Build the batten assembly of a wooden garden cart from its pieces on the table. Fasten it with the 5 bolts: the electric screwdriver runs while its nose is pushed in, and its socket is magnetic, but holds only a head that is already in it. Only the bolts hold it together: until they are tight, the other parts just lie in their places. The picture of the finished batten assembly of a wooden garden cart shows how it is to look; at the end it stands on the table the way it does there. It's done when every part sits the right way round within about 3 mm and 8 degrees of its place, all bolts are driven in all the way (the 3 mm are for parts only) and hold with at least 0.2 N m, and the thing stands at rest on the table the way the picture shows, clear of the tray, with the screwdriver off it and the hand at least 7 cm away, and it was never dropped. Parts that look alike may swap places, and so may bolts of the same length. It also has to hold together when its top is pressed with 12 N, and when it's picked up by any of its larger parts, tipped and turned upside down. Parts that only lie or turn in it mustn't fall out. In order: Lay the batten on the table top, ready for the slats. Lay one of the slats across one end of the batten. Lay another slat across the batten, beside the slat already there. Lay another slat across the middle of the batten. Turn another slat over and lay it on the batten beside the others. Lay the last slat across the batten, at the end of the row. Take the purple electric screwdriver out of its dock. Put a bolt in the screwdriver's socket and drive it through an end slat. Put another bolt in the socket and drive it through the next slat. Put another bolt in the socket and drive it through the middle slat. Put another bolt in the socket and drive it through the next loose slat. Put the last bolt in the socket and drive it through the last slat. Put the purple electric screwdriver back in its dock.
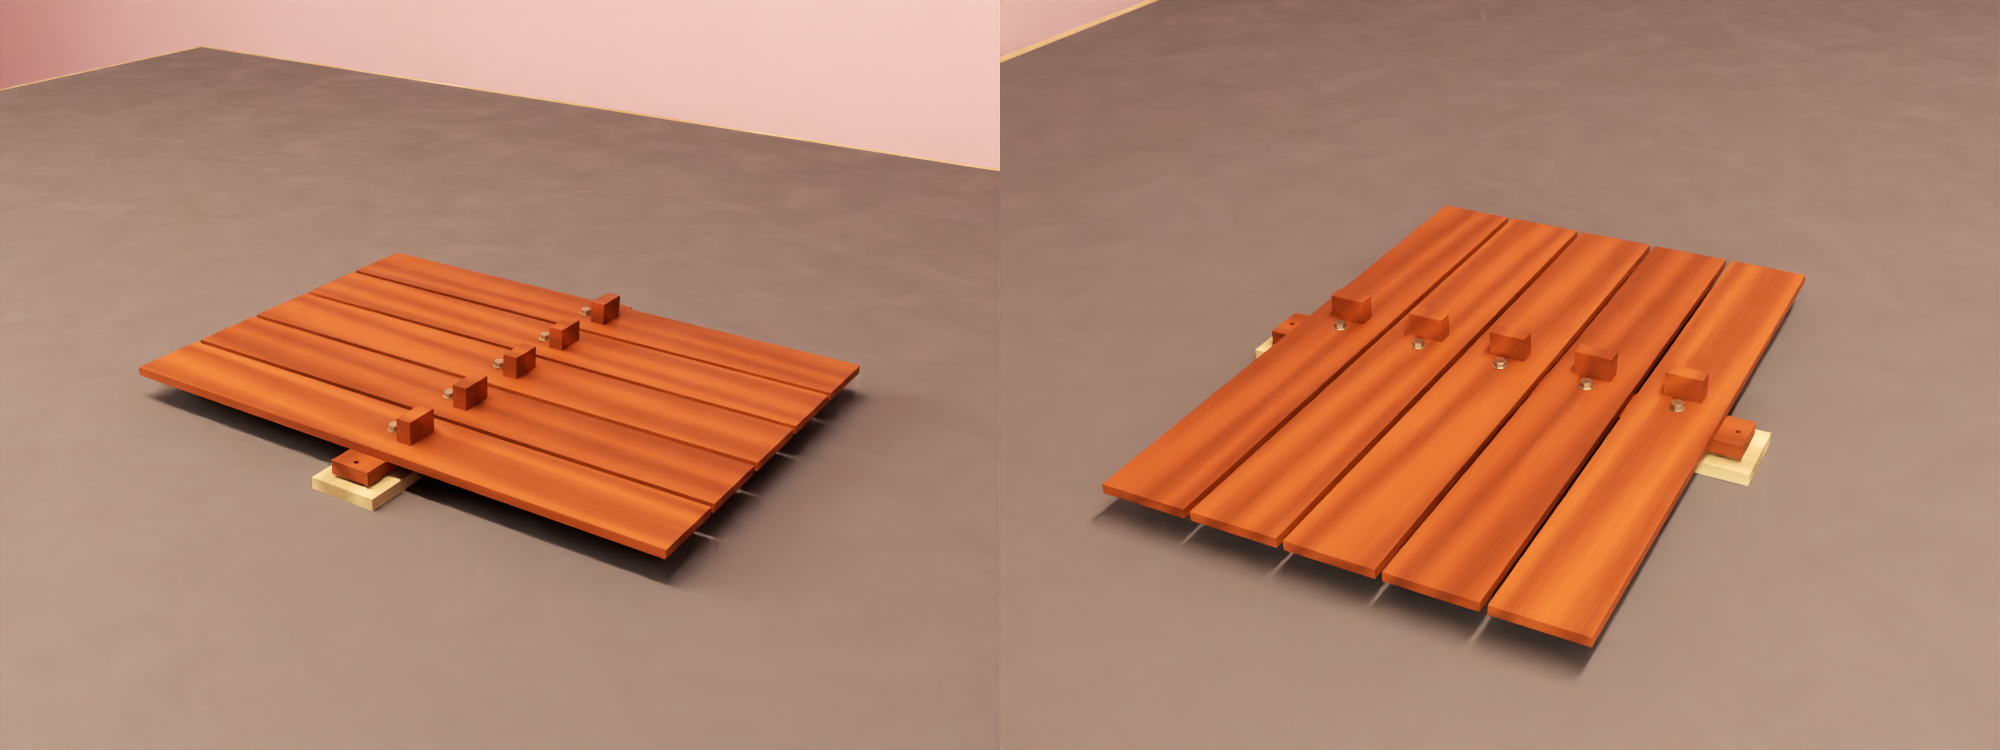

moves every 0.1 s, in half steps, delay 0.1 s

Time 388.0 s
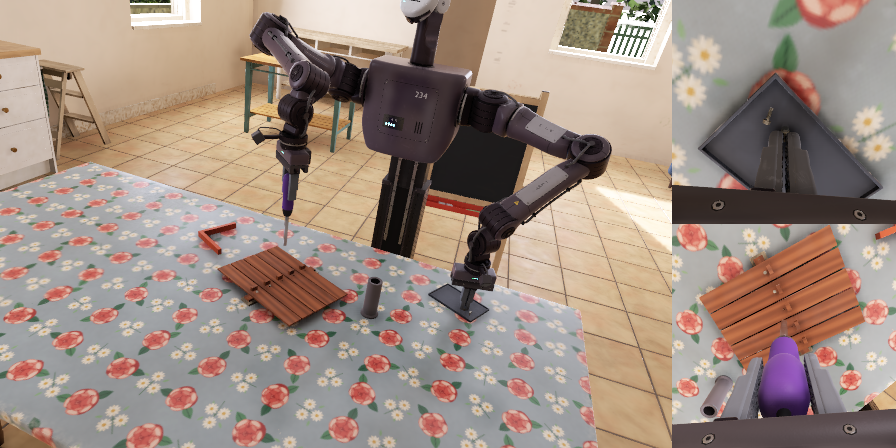C527 R483623522500600500458500591035e458535590 L613692517500600500401500511002e669578536

hold
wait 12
L501496503
L502488501
L497474501
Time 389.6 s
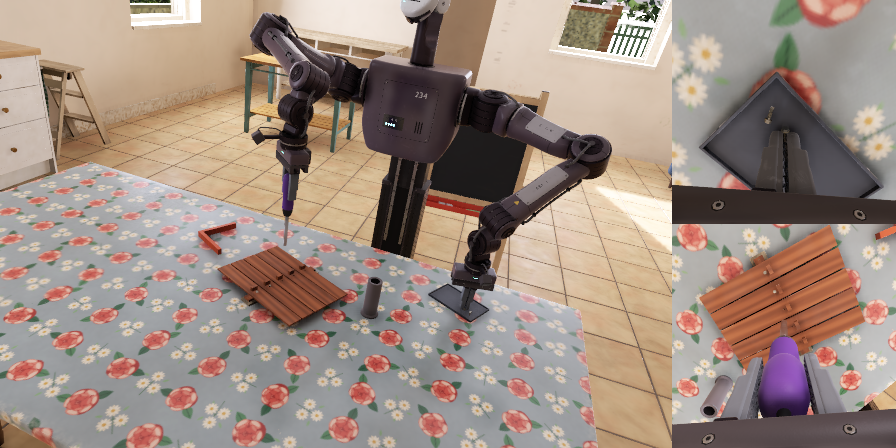C527 R483623522500600500458500591035e458535590 L613691517500600500401500511002e670577536

L492460503500502500500
L479454505500508500500
L462458508500516500500
L441468510500524500500
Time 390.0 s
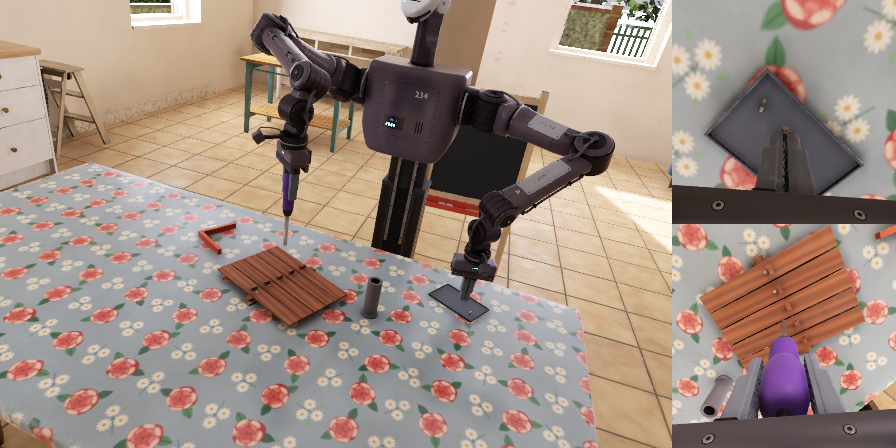C527 R483622522500600500458500591035e458535590 L608682517500600500401500517002e670575535

L422478512501534498500e437498448
R499498502 L411484511501538498500
L407488511500538500500
L407488511496540503500
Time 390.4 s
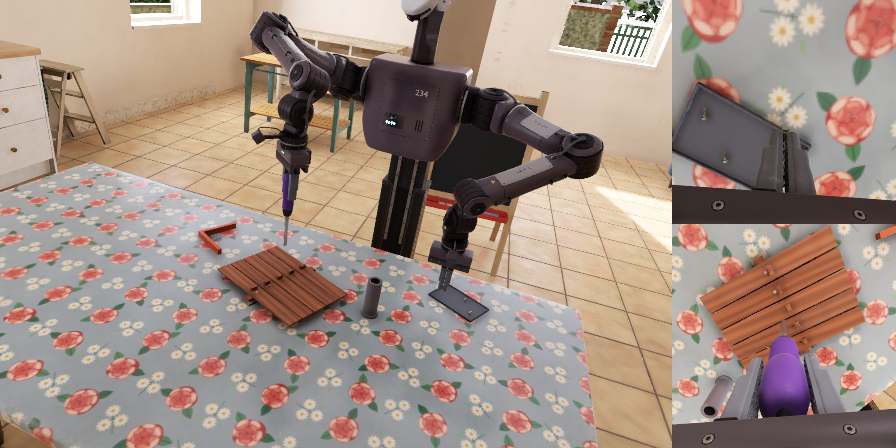C527 R482623522500600501458499591035e458535590 L587679519501600501412500547002e654576524

L406486509494540504500e419498461
L403486509488540510500
L400488512482542518500
L403490514478542525500
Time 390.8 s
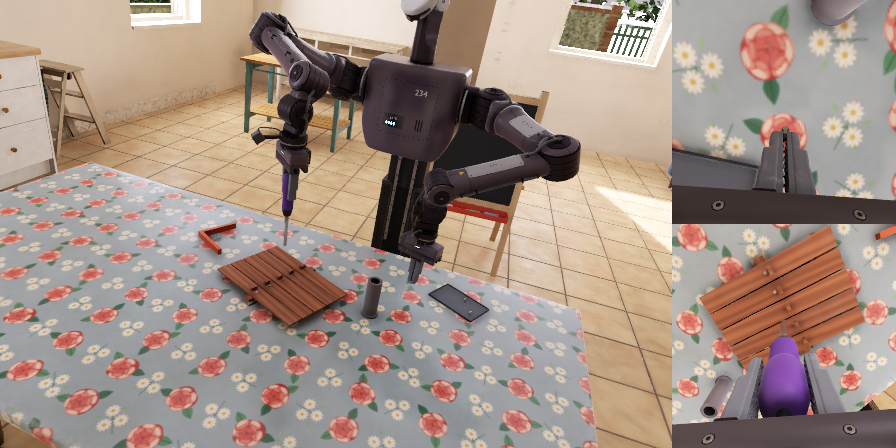C527 R482623522500600500458500591035e458535590 L567676521493599493428500570002e639576518

L407492511475538532500
L408494509473534540500e505516503
L405496510472532546500
L402494508470526550500
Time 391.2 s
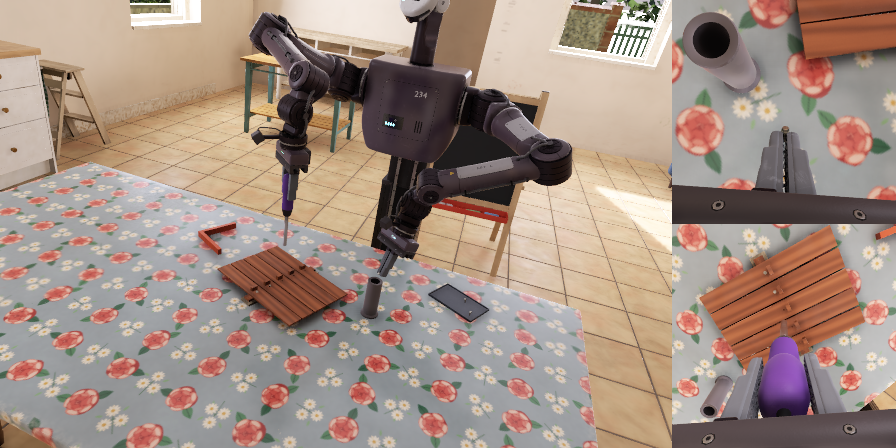C527 R483623522500600500458500591035e458536590 L545675523462590480451499587002e639580518

L397490508472518551500
L397490508476510553500e477548506
L398490507476504553500
L401488506476500553500
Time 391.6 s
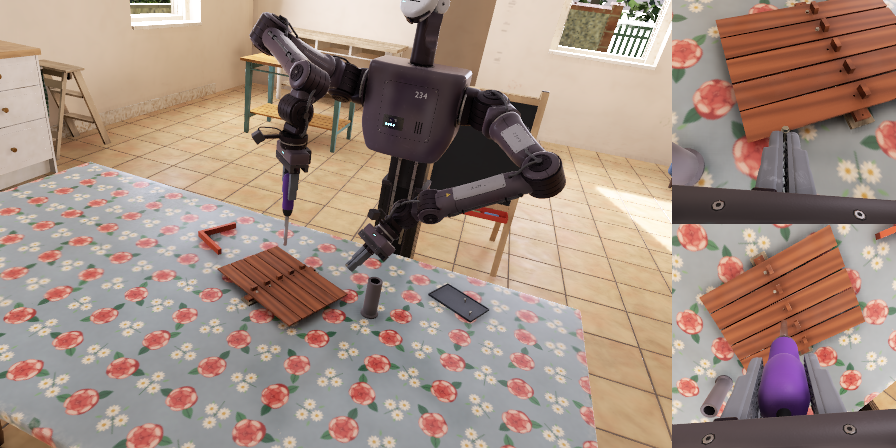C527 R483623522500600500458500591035e458535590 L519674525427560468460500592002e633591519

L403488505477498551500
L406488504478498547500
L409490503480500544500
L416490498485500535500
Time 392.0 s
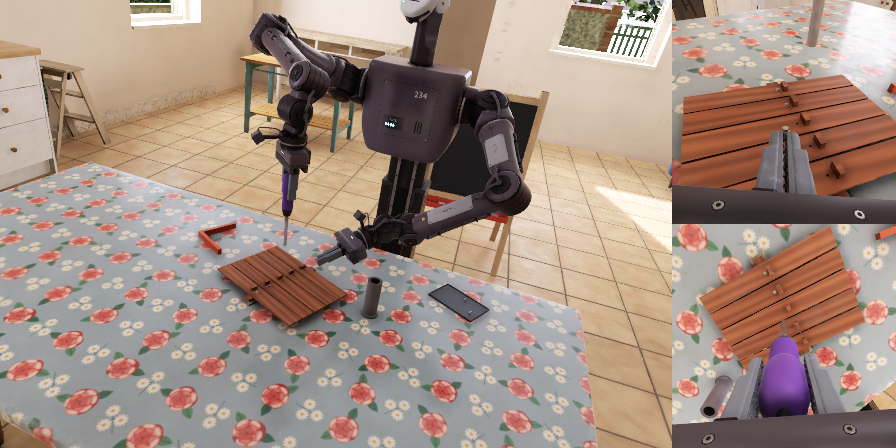C527 R482623522500600500458500591035e458535590 L500672526413530462460500592002e616607525

L428490493490498524500
L439494487495498513500e446518522
L453498483
L468498484499500502500
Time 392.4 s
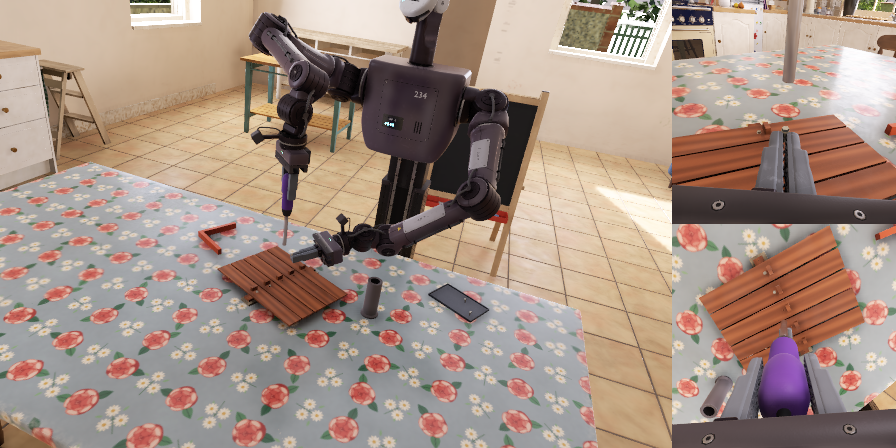C527 R482623522500600500458500591035e458535590 L484671522410518460459500591002e604613530

L481498488
L492498494
hold
L504498502
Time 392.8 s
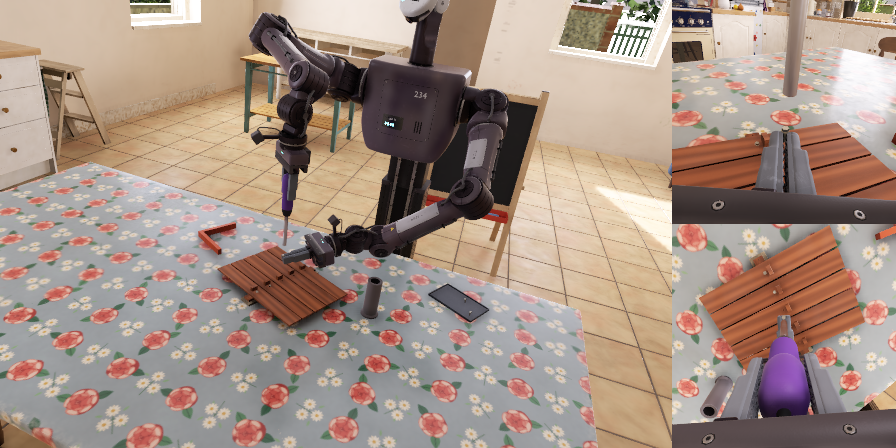C527 R482623522500600500458500591035e458535590 L482671521410518460459500591002e602613531

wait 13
L502498501
hold
hold
hold
hold
hold
hold
hold
hold
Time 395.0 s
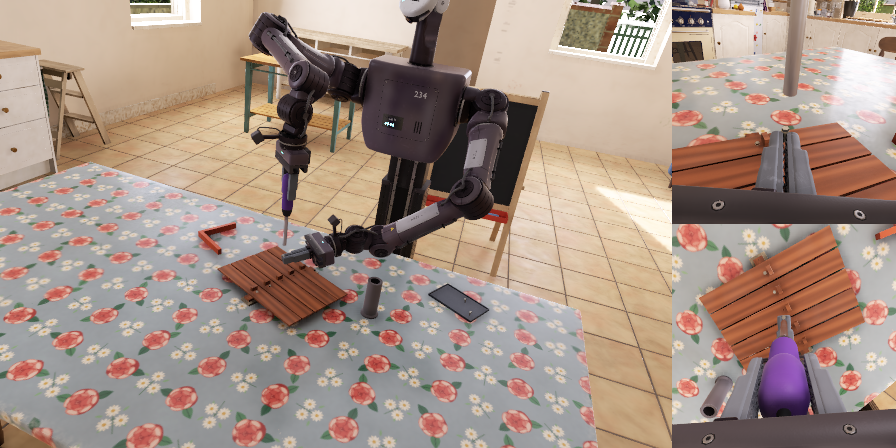C527 R482623522500600500458500591035e458535590 L482671521410518460459500591002e602613531

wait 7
R504508502
R504522502
R502528501
R502526501
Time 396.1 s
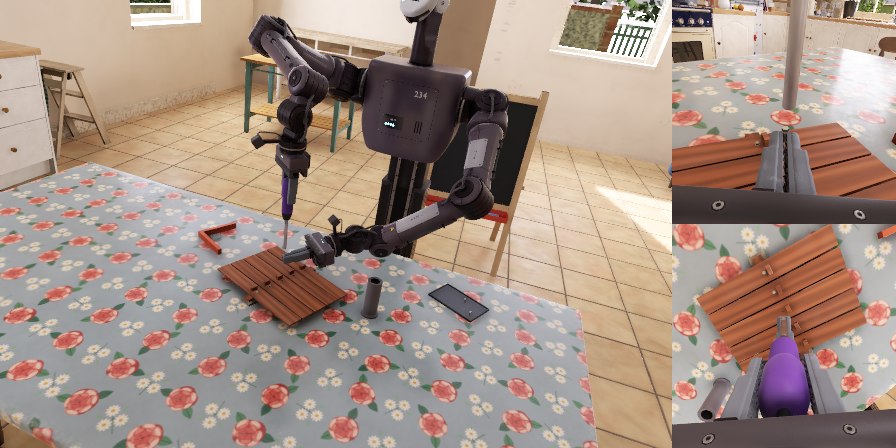C527 R482628522500600500458500591035e457537589 L482671521410518460459500591002e602613531

R503518504
R504506502
R504502502
R504502502
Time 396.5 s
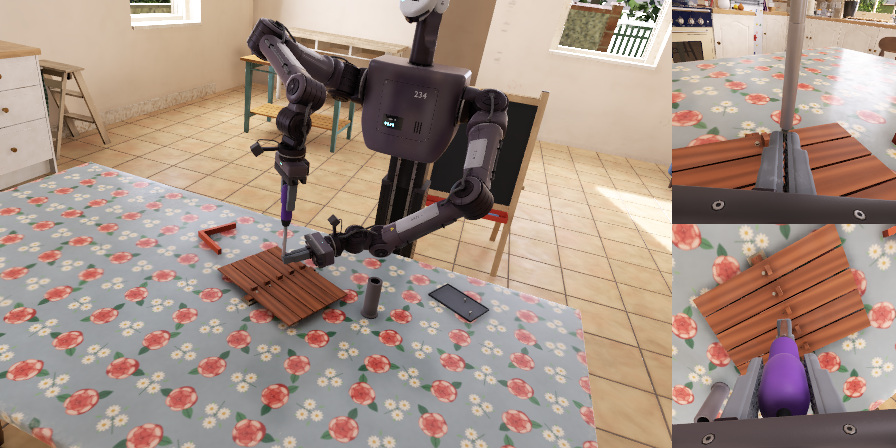C527 R482630522500600500458500591035e457539589 L482671521410518460459500591002e602613531

R501500503500492500500
R498498504500480500500e506492496
R498498504500472500500
R501498503500468500500
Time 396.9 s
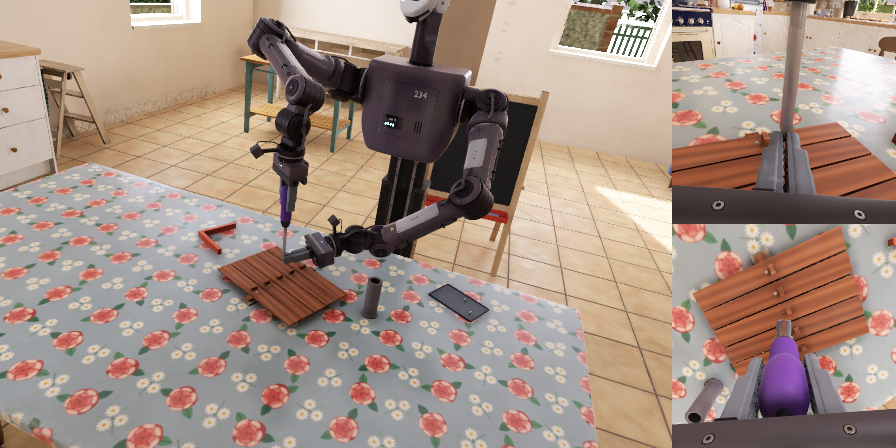C527 R482631522501600500446500584035e457538589 L482671521410518460459500591002e602613531

R502498501502464501500
R503498499502462501500
R504498500499464502500
R504498500499464502500
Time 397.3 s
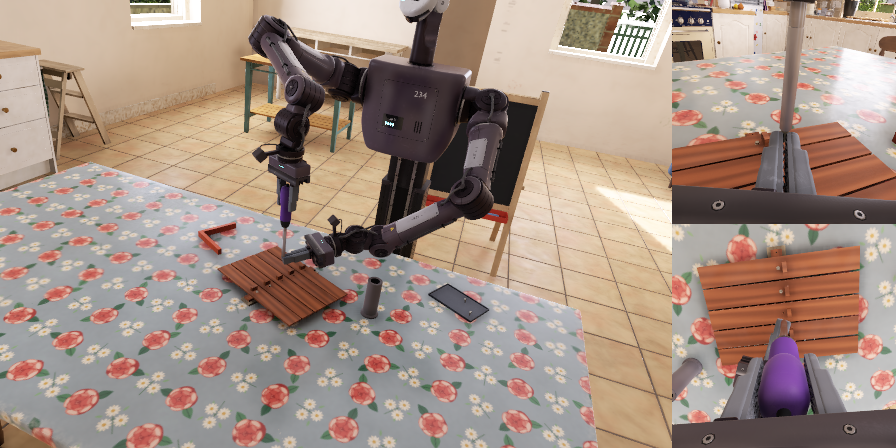C527 R482631522500600500422500563035e458537589 L482671521410518460459500591002e602613531

R504498500499462502500
R505498503500462500500
R505498503500464500500e511490496
R504498504500464500500
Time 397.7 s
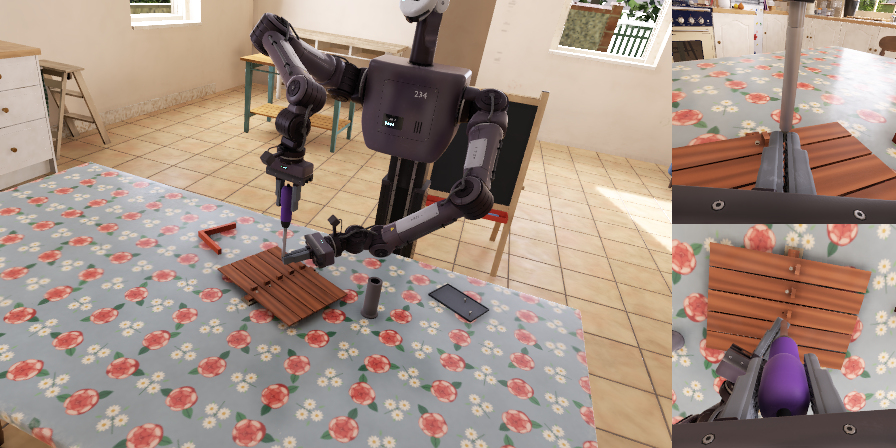C527 R482631522500600501409500541035e460535588 L482671521410518460459500591002e602613531

R504498504500464500500e496510496
R503498504500464500500
R501500503501464498500
R502498501501462498500 L502496501
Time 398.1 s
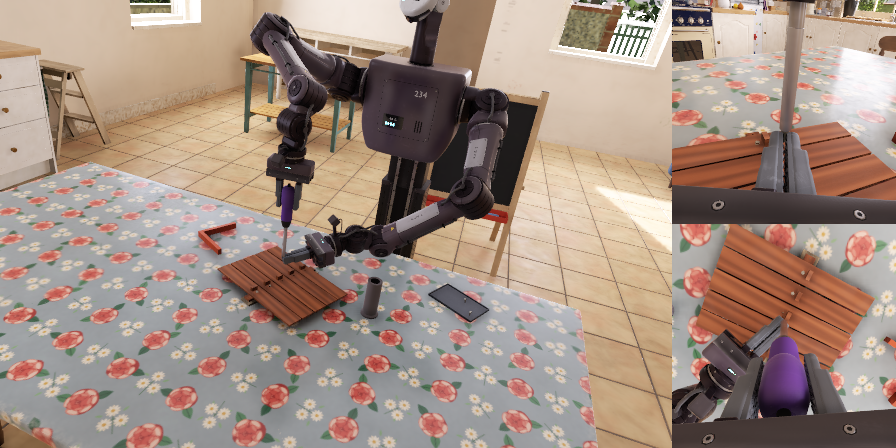C527 R482631522500600500401500514035e459535589 L482671521410518460459500591002e602613531

R504498500500462500500
R504498500500464500500
R504496502500464500500e498510495
R504496502500464500500
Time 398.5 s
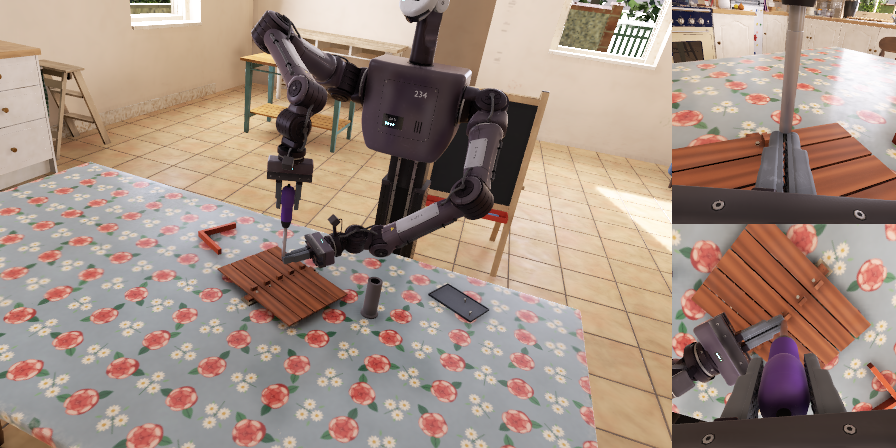C527 R482631522499600500402499481035e459535588 L482670521410518460459500591001e602613531

hold
R502498501501506498500
R504500502501524498500
R504500502500530500500
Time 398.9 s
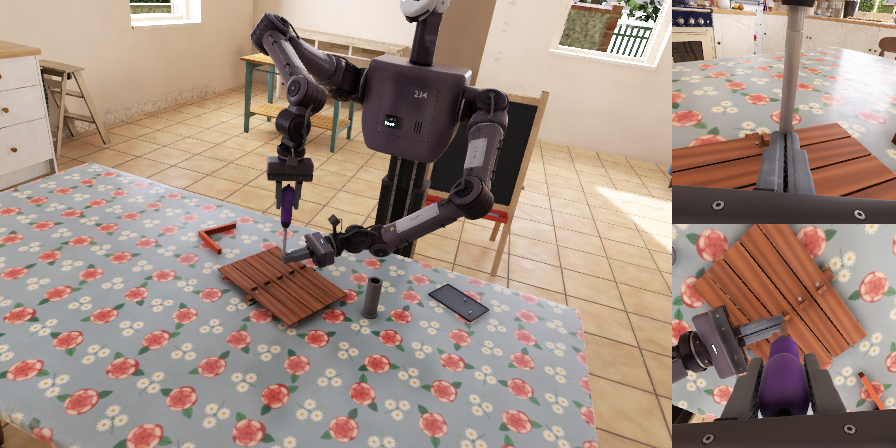C527 R482631522500600501401500487035e459536588 L482671521410518460459500591001e602613531

R504498502498524499500
R504498502
R504498502500502500500
hold
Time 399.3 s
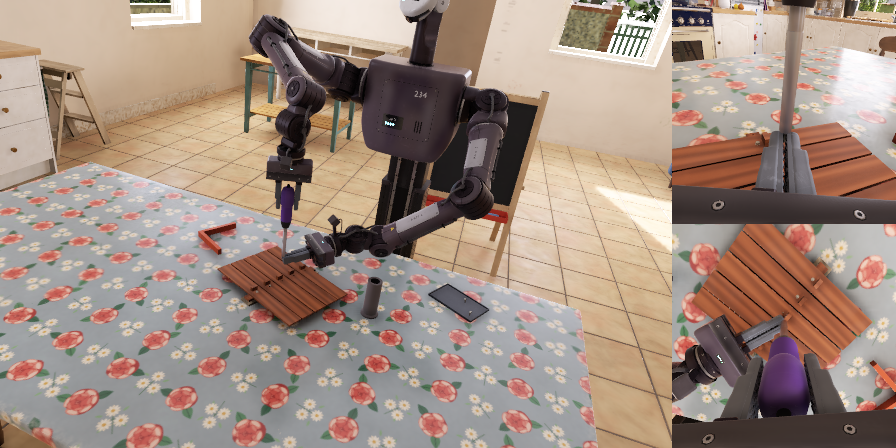C527 R482631522500600501400500495035e459537588 L482671521410518460459500591002e602613531

hold
hold
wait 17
L504496502500502500515
L502498501500500500511
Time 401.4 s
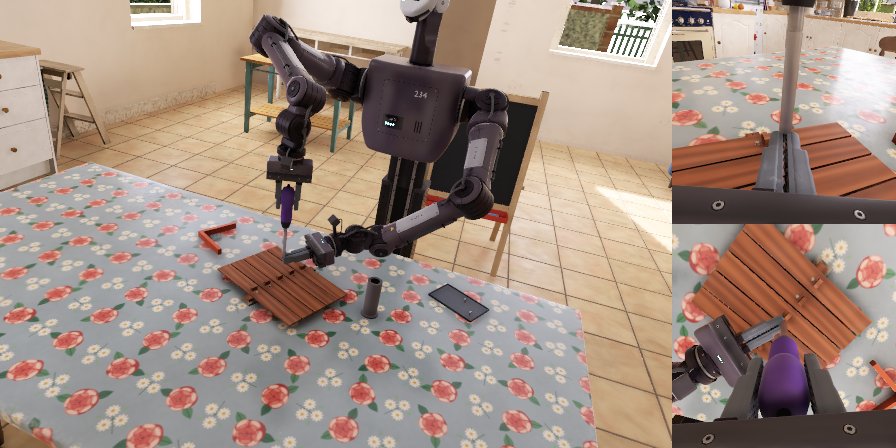C527 R482631522500600501400500495035e459537588 L482671521410519460460500592002e602613531

L502498501
hold
hold
hold
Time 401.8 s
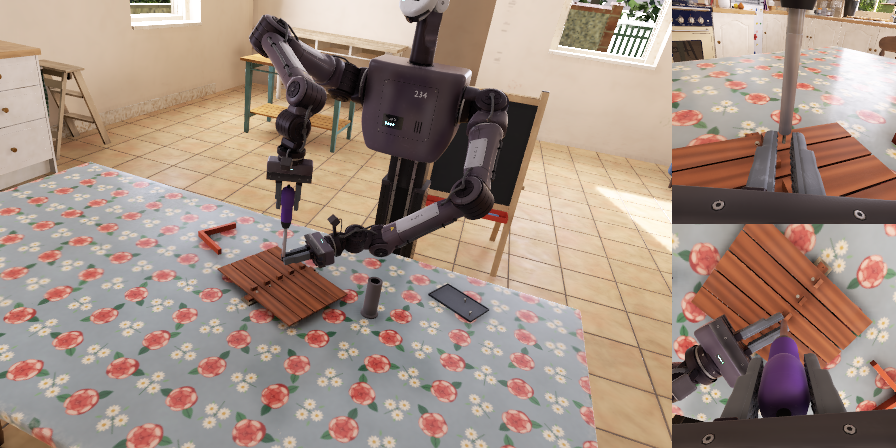C527 R482631522500600501400500495035e458537588 L482671521410518460459500591013e602613531

hold
L507498504
L514496507
L523496512501504498503
L529500517502508492496
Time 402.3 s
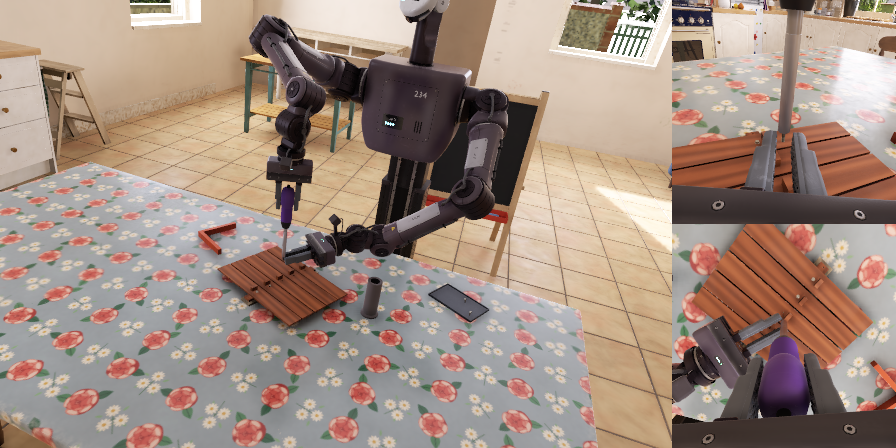C527 R482631522500600501400500495035e458537588 L484670522410519460459500591013e604612530

R504500502 L531508523505512482500
R503508504500498500500 L530514529510520471493
R503518504500496500500 L525522531512526463500
R503528504499494502500 L520530531511530456495
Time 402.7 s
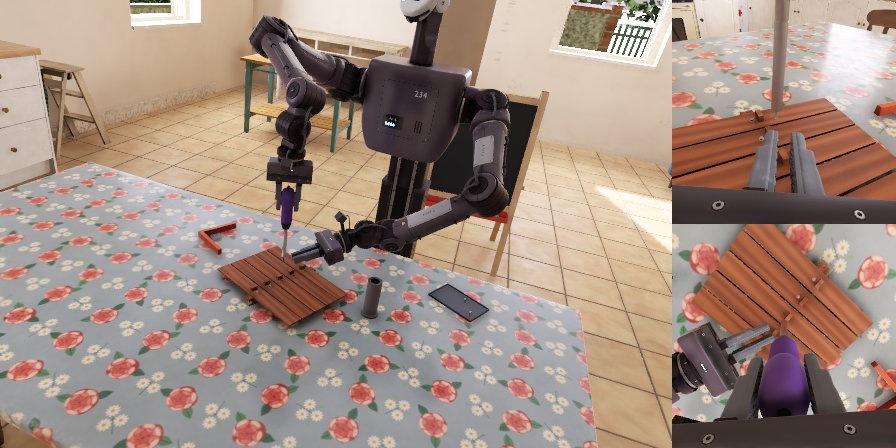C527 R482634522500600501400500494035e458538588 L490674528411539475474501596003e611603523

R503534504499494502500 L518532527508530457500
R504536504500494500500 L516530522507524463500
R504528504500494500500 L512524515505516476500
R503516504 L507514508502508487500
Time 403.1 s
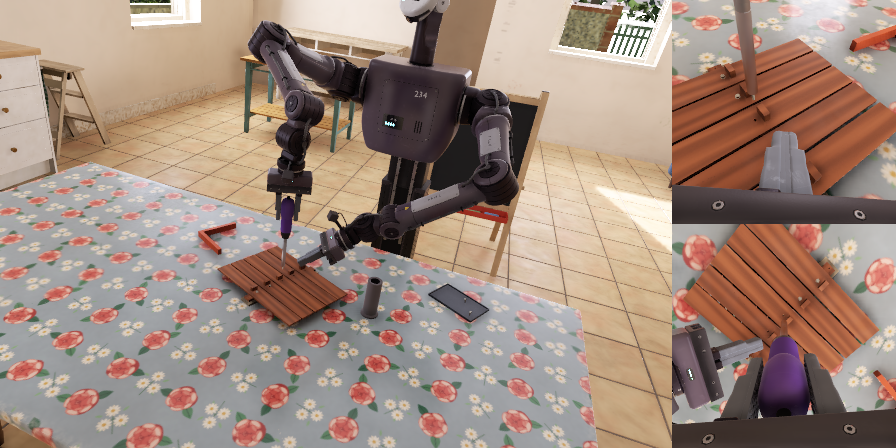C527 R482642522499600500401500489035e458542586 L493681533422562493491500600000e609594519

R504506502e498514495 L504508506501504494500
hold
hold
hold
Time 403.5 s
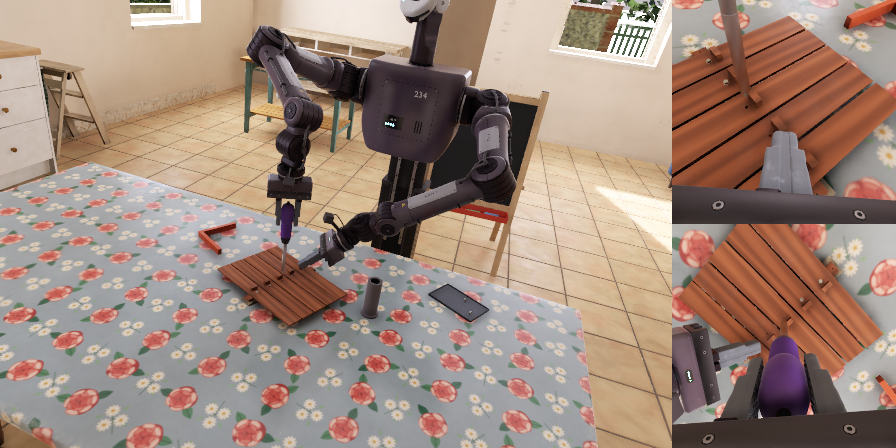C527 R483643522500600500401500488035e457543586 L494682533424565495493500600000e608594519

hold
L504498502
hold
hold
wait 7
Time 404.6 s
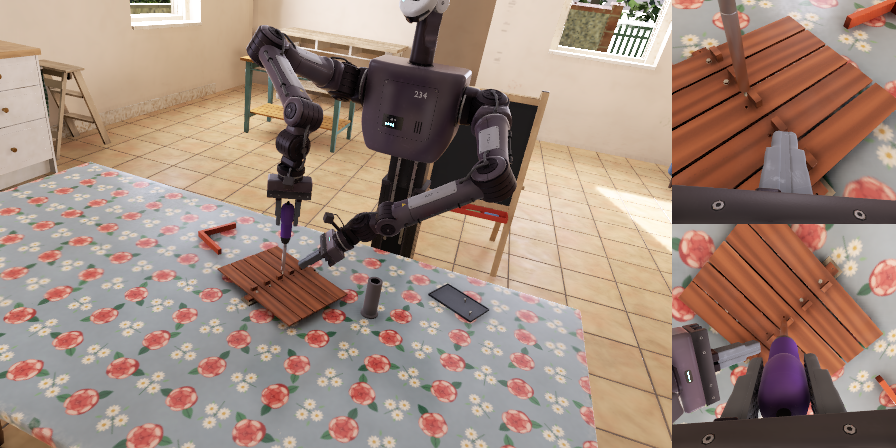C527 R483643522499600500401500488035e457543586 L494682533424565495493500600000e608594519

hold
hold
hold
L502498501
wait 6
R502502501 L502500501
